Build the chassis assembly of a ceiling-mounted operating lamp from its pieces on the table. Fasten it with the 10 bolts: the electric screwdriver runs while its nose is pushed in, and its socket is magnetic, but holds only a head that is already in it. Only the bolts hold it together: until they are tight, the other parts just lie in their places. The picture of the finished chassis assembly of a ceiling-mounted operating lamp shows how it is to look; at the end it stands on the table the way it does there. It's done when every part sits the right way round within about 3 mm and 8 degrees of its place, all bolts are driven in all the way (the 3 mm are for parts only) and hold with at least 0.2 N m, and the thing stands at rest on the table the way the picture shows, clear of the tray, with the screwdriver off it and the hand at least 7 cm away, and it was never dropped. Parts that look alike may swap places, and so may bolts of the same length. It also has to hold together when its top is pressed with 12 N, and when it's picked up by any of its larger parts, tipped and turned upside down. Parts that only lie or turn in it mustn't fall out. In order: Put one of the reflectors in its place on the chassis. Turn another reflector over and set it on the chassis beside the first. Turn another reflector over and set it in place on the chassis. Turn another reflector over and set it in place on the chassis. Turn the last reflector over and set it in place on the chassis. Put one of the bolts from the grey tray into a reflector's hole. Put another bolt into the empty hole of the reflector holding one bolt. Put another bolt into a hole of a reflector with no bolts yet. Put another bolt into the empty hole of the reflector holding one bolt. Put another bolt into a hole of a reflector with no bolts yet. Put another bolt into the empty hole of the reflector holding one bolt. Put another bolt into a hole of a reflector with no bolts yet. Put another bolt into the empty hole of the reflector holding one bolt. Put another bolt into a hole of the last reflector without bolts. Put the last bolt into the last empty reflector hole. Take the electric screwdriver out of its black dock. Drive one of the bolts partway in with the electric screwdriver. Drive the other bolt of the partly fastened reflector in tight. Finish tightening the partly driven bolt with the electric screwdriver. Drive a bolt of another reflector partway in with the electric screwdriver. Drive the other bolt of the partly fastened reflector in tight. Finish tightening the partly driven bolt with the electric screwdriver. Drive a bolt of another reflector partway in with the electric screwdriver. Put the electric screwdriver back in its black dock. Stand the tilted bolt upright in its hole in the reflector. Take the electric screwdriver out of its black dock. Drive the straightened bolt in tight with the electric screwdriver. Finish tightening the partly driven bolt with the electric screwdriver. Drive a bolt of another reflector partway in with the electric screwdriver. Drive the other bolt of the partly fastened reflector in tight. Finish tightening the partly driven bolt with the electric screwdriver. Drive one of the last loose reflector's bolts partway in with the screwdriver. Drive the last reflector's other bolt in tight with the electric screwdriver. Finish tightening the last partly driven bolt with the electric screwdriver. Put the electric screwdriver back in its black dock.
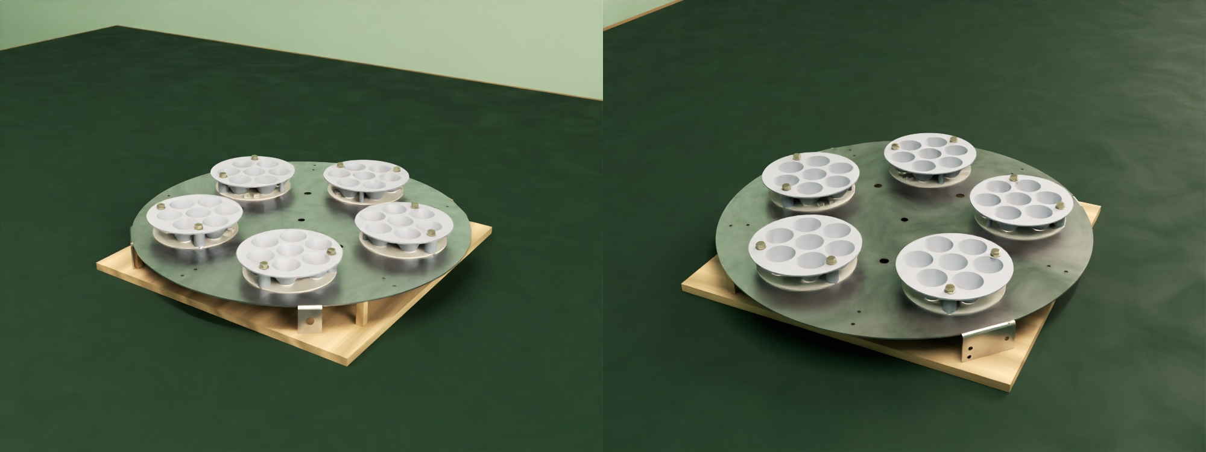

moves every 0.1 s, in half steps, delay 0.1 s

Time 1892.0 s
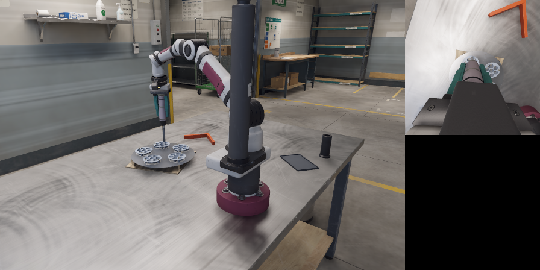C519 R457585566503599512598499481033

R500508500
hold
hold
hold
